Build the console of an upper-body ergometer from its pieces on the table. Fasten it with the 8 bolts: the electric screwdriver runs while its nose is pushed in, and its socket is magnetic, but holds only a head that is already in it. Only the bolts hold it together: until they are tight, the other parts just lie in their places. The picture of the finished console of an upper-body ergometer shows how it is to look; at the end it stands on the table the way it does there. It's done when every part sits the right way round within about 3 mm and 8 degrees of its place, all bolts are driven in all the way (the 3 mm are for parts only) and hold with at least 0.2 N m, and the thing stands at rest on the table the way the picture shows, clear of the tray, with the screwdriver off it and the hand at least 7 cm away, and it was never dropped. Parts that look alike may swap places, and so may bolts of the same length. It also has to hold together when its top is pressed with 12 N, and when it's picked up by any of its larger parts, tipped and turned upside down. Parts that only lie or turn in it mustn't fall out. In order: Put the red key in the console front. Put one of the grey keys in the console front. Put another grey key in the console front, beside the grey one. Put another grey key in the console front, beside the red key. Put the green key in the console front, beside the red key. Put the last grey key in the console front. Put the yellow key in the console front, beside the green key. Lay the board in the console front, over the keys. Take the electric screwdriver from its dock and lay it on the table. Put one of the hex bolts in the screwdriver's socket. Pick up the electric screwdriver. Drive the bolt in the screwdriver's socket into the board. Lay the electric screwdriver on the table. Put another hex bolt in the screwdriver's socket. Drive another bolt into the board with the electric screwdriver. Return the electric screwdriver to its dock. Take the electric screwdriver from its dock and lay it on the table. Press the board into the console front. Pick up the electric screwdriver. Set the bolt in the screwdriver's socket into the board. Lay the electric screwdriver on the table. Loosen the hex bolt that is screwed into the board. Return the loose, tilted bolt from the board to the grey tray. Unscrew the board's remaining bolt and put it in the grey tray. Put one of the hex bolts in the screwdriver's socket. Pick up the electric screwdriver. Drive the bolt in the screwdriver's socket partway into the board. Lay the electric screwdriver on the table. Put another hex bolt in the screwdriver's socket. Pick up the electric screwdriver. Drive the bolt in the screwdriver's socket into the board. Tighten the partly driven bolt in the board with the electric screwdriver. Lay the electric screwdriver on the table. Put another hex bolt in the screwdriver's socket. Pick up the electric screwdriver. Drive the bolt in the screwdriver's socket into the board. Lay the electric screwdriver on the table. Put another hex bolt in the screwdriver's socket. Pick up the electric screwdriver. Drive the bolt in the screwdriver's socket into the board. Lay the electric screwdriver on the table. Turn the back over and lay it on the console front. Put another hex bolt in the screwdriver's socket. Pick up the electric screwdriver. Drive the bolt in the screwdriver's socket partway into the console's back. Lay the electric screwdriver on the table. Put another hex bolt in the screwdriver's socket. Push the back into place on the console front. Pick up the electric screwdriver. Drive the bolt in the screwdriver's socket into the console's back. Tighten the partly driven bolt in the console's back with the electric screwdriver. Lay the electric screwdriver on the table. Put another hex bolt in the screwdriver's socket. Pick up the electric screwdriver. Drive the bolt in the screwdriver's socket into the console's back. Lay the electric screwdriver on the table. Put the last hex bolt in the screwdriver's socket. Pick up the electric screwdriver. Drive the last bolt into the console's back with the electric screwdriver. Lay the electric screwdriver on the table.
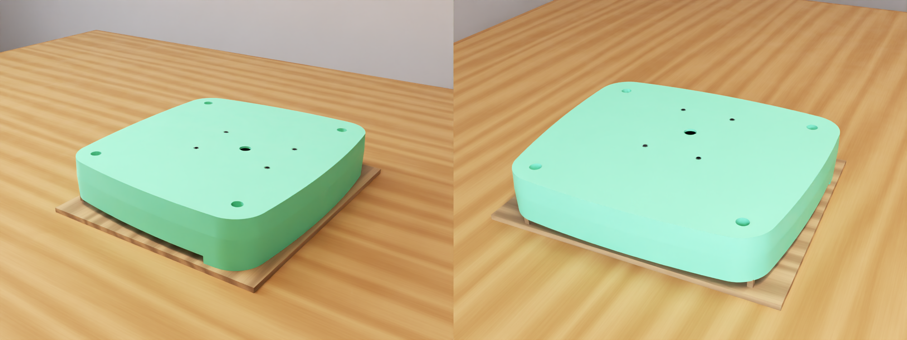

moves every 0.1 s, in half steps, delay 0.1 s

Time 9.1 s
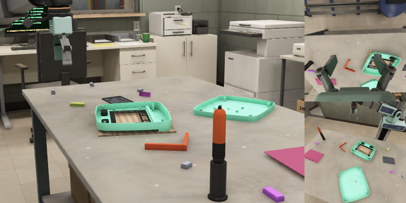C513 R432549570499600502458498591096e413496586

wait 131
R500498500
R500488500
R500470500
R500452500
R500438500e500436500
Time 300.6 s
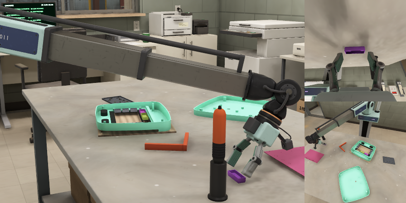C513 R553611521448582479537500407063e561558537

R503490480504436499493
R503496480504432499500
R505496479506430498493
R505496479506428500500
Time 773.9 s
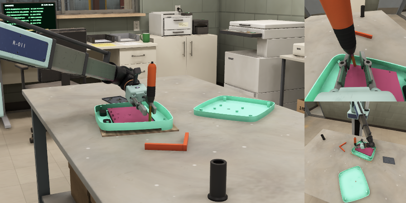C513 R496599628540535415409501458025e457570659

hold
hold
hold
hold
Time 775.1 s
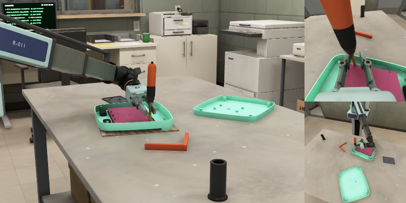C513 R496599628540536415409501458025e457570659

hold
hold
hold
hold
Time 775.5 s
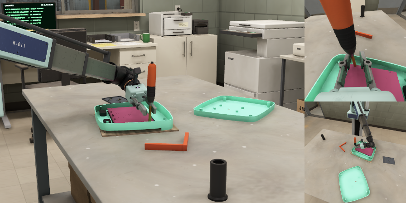C513 R496599628540536415409501458025e457570659

hold
hold
hold
hold
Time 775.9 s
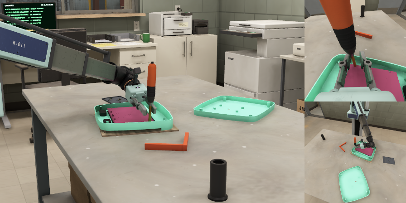C513 R496599628540535415409501458025e457570659

hold
hold
hold
hold
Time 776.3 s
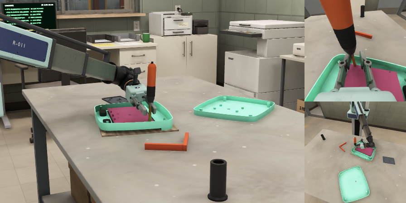C513 R496599628540535415409501458025e457570659

hold
hold
hold
hold
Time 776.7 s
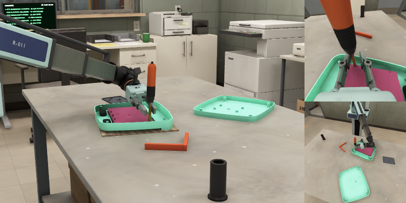C513 R496599628540535415409501458024e457570659

hold
hold
hold
hold
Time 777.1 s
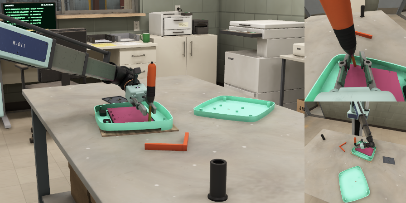C513 R496599628540535415409501458024e457570659

hold
hold
hold
hold
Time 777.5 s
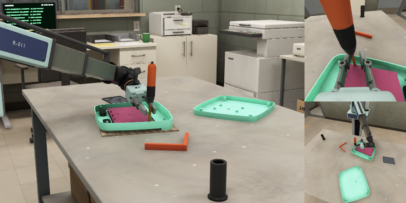C513 R496599628540535415409501458024e457570659

hold
hold
hold
hold
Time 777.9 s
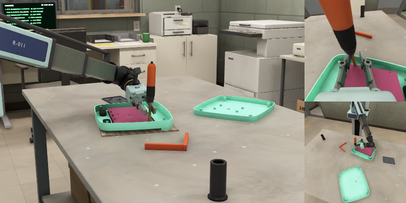C513 R496599628540535415409501458024e457570659

hold
hold
hold
hold
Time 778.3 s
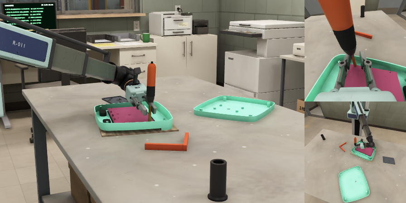C513 R496599628540535415409501458025e457570659

hold
R500500500502500499540
R500500500502500499540
R500500500500500500540
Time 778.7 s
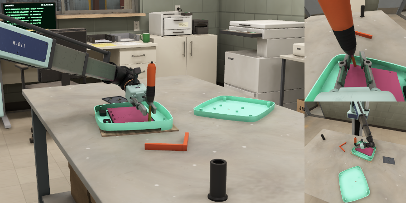C513 R496599628540536415409501458024e457570659

R500500500500500500540
R500500500500500500513
hold
hold
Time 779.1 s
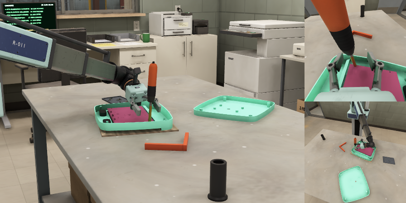C513 R496599628540536416409501458067e457570659

hold
R503502501
R510502503503506503500
R517504506506510504500
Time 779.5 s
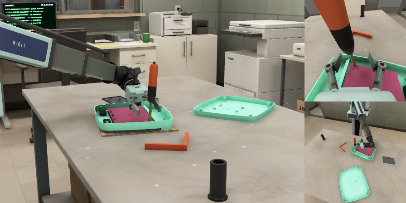C513 R496599628540536416409502458074e457570659

R524506508507514508505
R528508506507516508503
R528510506507516508500
R524510508508514505500
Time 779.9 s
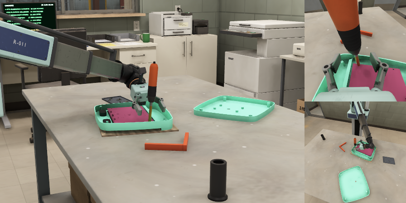C513 R499599629534540415407500463080e464568661

R517512506506510504500
R510512505
R503510503
hold
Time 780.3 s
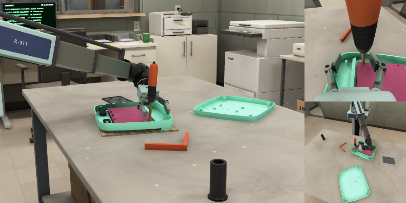C513 R503602630525544414404498471077e471568662

hold
hold
hold
hold
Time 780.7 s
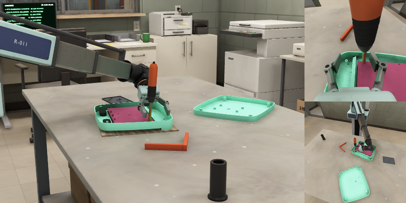C513 R503602630525544414404498471077e471569663

hold
hold
hold
hold
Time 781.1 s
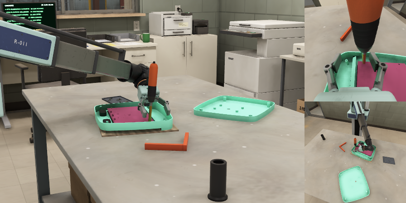C513 R503602630525544414404498471077e471569663

hold
hold
hold
hold
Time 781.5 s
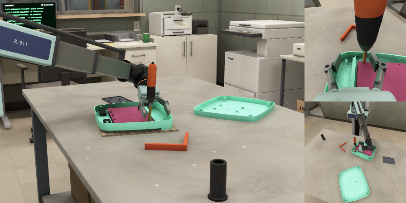C513 R503602630525544414404498471077e471569663

hold
hold
hold
hold
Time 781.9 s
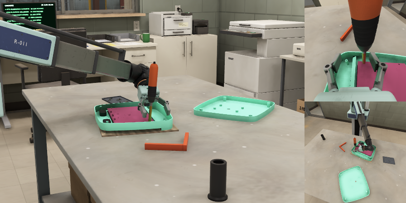C513 R503602630525544414404498471077e471569663

hold
hold
hold
hold
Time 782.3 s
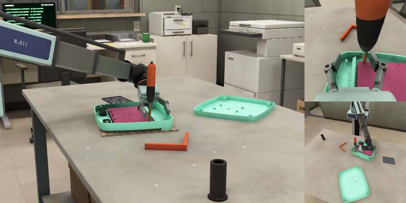C513 R503602630525544414404498471077e471569663

hold
hold
hold
hold
